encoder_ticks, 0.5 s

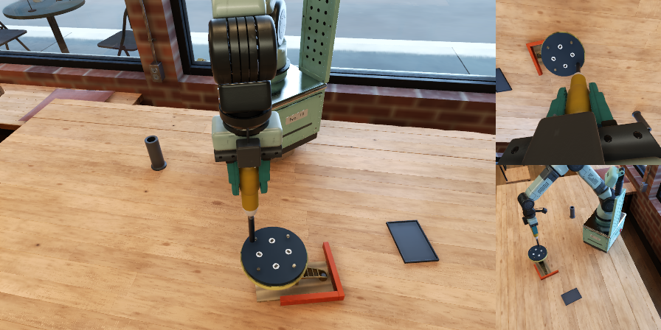R joints -40 32 18 96 -11 55 1, 302 365 292, -1 -1 -100, 87 -49 0, 35. Camera 496 680 667, -39 -63 -67, -83 55 -4
1597,2407,2253,3137,1920,2676,2062,35

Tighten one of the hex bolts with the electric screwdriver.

1597,2371,2261,3129,1932,2713,2062,0
